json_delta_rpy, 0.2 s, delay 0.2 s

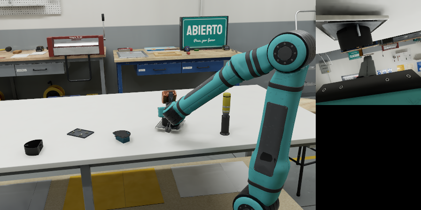R 579 246 106, 96 -2 -27, 2 100 0, 0. Camera -814 509 607, 94 -15 -32, -16 -99 -2

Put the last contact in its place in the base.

{"arm": {"position": {"x": -0.1, "y": -0.9, "z": -2.9}, "rotation": {"roll": 0.0, "pitch": -0.4, "yaw": 0.0}}}
